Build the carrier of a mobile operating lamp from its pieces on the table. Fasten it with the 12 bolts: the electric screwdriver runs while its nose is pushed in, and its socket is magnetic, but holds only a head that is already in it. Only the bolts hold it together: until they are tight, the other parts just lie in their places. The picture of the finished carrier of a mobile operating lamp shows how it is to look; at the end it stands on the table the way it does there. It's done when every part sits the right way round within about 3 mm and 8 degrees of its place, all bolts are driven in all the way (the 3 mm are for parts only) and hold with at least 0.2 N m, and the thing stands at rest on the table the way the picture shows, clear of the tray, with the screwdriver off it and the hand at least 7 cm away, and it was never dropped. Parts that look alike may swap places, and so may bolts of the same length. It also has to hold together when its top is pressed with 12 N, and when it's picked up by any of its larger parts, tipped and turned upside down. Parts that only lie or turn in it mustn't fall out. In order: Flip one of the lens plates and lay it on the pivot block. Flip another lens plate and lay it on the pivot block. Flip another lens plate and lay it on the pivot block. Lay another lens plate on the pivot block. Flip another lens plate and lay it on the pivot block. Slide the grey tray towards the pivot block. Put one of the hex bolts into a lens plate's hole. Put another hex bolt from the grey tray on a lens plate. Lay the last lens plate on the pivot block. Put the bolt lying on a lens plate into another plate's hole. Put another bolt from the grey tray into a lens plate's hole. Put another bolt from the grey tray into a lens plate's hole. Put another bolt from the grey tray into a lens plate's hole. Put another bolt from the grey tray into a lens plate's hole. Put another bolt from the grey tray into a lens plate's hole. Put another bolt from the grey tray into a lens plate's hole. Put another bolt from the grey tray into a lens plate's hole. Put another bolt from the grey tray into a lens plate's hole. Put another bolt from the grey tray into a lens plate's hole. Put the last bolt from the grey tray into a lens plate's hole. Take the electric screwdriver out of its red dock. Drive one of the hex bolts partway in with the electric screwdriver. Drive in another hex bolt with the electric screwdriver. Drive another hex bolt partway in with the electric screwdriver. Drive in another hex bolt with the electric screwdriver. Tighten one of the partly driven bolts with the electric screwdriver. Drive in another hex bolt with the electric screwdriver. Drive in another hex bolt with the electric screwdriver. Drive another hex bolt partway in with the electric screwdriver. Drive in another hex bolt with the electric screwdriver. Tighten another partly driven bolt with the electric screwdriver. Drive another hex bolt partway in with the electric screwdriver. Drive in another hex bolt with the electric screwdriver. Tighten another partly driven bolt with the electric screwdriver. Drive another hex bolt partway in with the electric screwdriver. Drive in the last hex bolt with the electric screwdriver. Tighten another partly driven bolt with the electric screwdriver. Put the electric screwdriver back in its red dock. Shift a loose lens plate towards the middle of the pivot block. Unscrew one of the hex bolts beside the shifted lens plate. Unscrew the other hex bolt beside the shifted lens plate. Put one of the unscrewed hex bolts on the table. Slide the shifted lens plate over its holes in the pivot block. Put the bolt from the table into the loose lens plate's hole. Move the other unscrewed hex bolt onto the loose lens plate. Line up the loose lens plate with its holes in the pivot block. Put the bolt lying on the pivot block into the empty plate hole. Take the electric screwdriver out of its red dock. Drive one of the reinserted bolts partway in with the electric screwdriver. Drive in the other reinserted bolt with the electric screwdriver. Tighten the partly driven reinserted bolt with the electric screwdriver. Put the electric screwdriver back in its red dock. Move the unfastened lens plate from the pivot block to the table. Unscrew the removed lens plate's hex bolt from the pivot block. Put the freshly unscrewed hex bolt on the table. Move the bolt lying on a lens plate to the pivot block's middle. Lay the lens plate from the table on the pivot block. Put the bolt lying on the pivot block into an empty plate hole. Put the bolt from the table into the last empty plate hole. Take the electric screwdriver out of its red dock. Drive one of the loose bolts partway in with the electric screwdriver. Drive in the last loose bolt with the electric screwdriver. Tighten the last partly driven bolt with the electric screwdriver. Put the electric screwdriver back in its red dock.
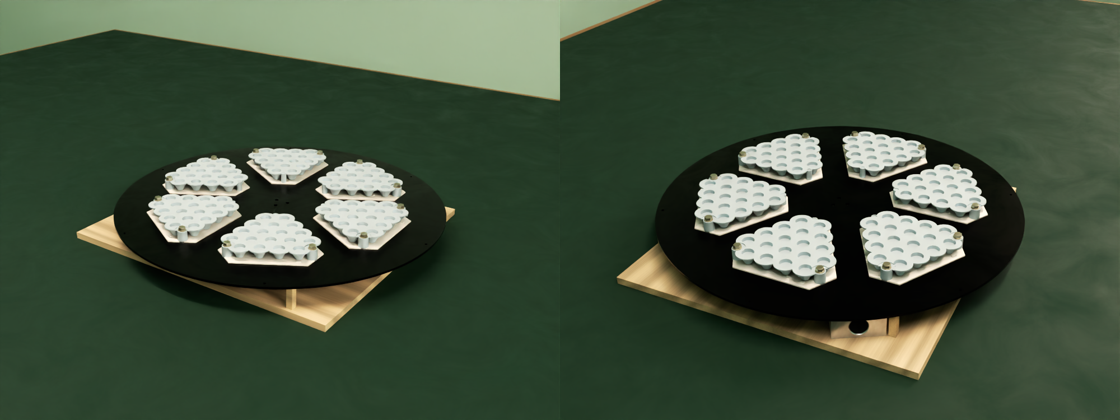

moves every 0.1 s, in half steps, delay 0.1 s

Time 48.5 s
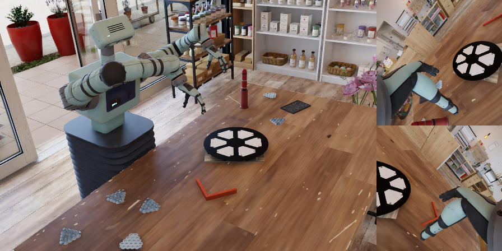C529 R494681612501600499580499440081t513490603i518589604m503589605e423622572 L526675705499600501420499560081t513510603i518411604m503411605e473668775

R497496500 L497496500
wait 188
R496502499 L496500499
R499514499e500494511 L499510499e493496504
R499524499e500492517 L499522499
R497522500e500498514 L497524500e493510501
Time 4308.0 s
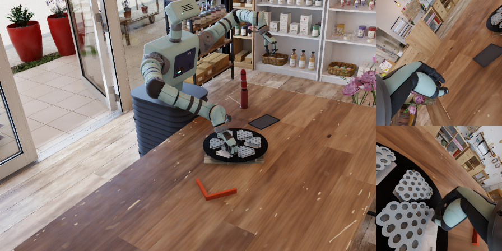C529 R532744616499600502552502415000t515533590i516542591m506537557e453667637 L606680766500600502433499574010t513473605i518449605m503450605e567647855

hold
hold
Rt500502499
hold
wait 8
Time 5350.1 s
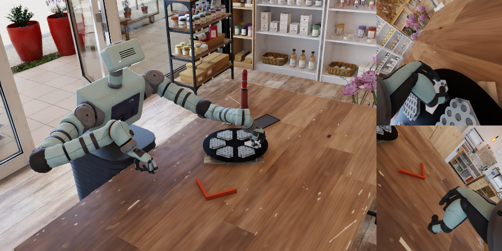C529 R444717553502600500589498454018t514518591i514560592m505536562e353688541 L566744633496600499417496445008t515475590i515446592m506464562e507717681

L499496504499570501500
L500496503499570501500
L500496503499572501500
L499496501499572501500
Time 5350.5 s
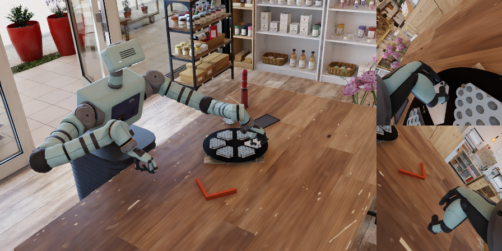C529 R444717553502600500589498454018t514518591i514560592m505536562e353688541 L567744632496600501400496496008t515475590i515446592m506464562e511718696

L499496501499572501500
L501496501497570500500
L501496501497570500500
L500496500499572501500
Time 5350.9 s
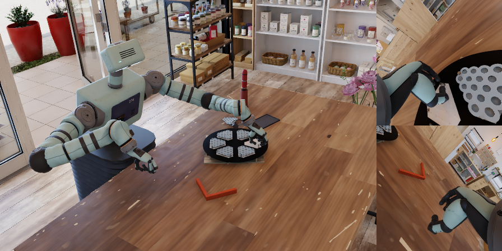C529 R444717553502600500589498454018t514518591i514560592m505536562e353688541 L567744631497600504413496549008t515475590i515446592m506464562e512717706

L500496500499572501500
L501496501499570501500
L501496501499570501500
L500496500497568500500
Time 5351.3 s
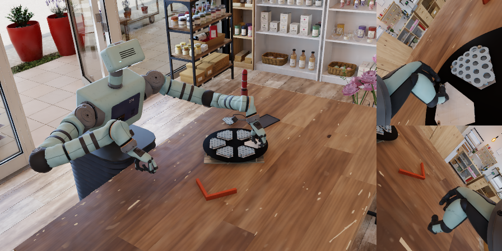C529 R444717553502600500589498454018t514518591i514560592m505536562e353688541 L567744630498600505451495587008t515475590i515446592m506464562e513716707

L499496501499556499500
L499496501500540500500
L497496500500522500500
hold
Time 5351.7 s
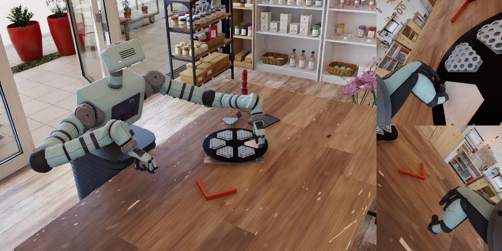C529 R444717553502600500589498454018t514518591i514560592m505536562e353688541 L567744629500600505481495598008t515475590i515446592m506464562e514714704

hold
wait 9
Lt500498500i500502500
L500496503t500495500i500505500
Li501505500
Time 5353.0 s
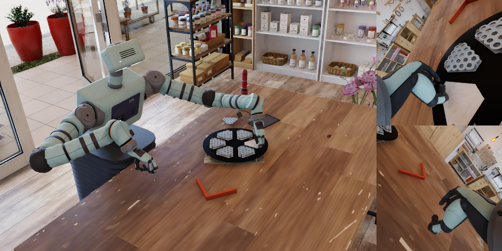C529 R444717553502600500589498454018t514518591i514560592m505536562e353688541 L567744630500600505481495598005t515473590i515448592m506464562e514714703

L499496504t500497500i501505500
Lt500498500i501505500
Li500505500
L499496501t500497500i500505500
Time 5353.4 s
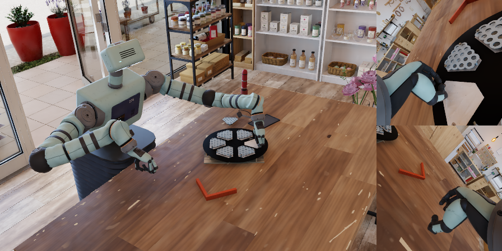C529 R444717553502600500589498454018t514518591i514560592m505536562e353688541 L567744630500600505481495598000t515470591i516453592m506464562e514714704

Lt500497500i500500499
Lt500496500i500499499
Lt500496500
L497498503t500500499i500501500
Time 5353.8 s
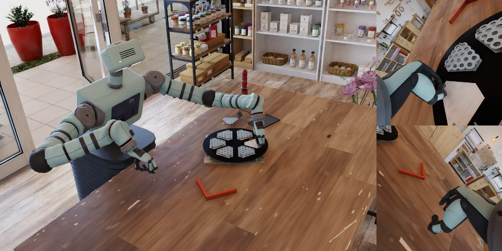C529 R444717553502600500589498454018t514518591i514560592m505536562e353688541 L567744630500600505481495598000t515466591i515452592m506464562e514714704

Lt500499498i500504498
L499498501500498500500t501498498i501506498m500500497
L499496504500490500500
L499496504500478500500
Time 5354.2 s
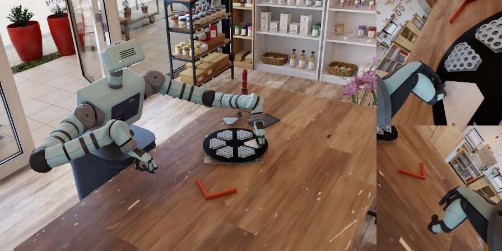C529 R444717553502600500589498454018t514518591i514560592m505536562e353688541 L567744630500600505478495597000t515467590i515453592m506463560e514714704

L499498504500464500500m500500497
L499498504500454500500
L499498504500450500500m500500497
L499498504500448500500i501505497m500500497
